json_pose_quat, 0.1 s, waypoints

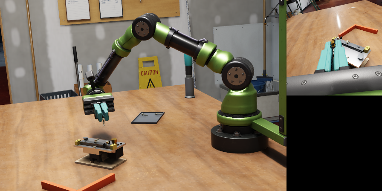R 395 -94 117, 1 99 -16, 100 -1 0, 8. Camera 561 1185 455, -22 -95 -22, -97 24 -7
{"arm": {"position": [0.395, -0.094, 0.117], "rotation": [0.457, -0.543, -0.535, -0.459], "gripper": 0.008}}

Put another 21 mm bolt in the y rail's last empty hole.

{"arm": {"position": [0.414, -0.080, 0.111], "rotation": [0.455, -0.543, -0.536, -0.460], "gripper": 0.000}}
